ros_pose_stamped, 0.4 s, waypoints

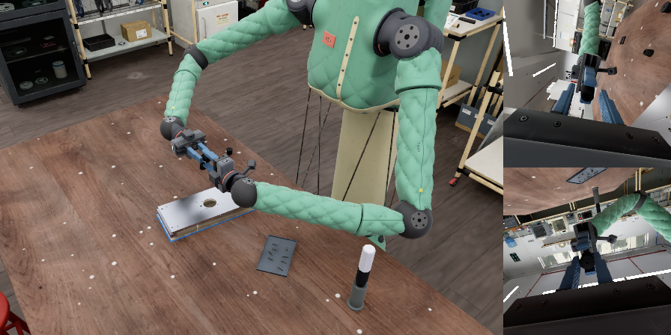R 699 -39 221, 0 100 0, -100 0 0, 26. L 700 -23 222, 0 -100 0, 0 0 -100, 44. Base. Camera 1261 940 1061, -48 -62 -62, -79 61 0
right_pose: {position: {x: 0.6992, y: -0.0387, z: 0.2210}, orientation: {x: -0.501, y: 0.501, z: 0.500, w: 0.498}}
right_gripper: {position: 0.0258}
left_pose: {position: {x: 0.6996, y: -0.0225, z: 0.2220}, orientation: {x: 0.002, y: -0.707, z: 0.707, w: 0.000}}
left_gripper: {position: 0.0443}
base: {forward: 0.0000, left: 0.0000, turn_left: 0.000}

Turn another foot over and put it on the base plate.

right_pose: {position: {x: 0.6992, y: -0.0387, z: 0.2211}, orientation: {x: -0.502, y: 0.502, z: 0.499, w: 0.497}}
right_gripper: {position: 0.0209}
left_pose: {position: {x: 0.6993, y: -0.0263, z: 0.2225}, orientation: {x: 0.002, y: -0.707, z: 0.707, w: 0.000}}
